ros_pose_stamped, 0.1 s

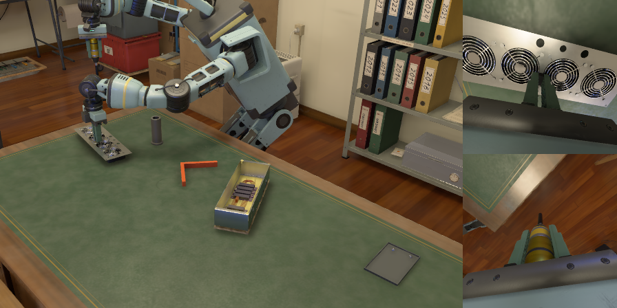R 609 -84 253, 1 2 -100, 100 -9 0, 32. L 660 276 43, -1 0 -100, -29 96 0, 7. Base. Camera 763 2047 918, -30 -82 -48, -94 33 2
right_pose: {position: {x: 0.6091, y: -0.0842, z: 0.2532}, orientation: {x: -0.738, y: -0.674, z: -0.011, w: 0.007}}
right_gripper: {position: 0.0324}
left_pose: {position: {x: 0.6601, y: 0.2757, z: 0.0427}, orientation: {x: 0.146, y: -0.989, z: -0.001, w: 0.004}}
left_gripper: {position: 0.0075}
base: {forward: 0.0000, left: 0.0000, turn_left: 0.000}

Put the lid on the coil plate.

right_pose: {position: {x: 0.6085, y: -0.0845, z: 0.2545}, orientation: {x: -0.738, y: -0.674, z: -0.011, w: 0.006}}
right_gripper: {position: 0.0004}
left_pose: {position: {x: 0.6582, y: 0.2767, z: 0.0696}, orientation: {x: 0.147, y: -0.989, z: -0.001, w: 0.004}}
left_gripper: {position: 0.0000}
base: {forward: 0.0002, left: -0.0001, turn_left: 0.000}
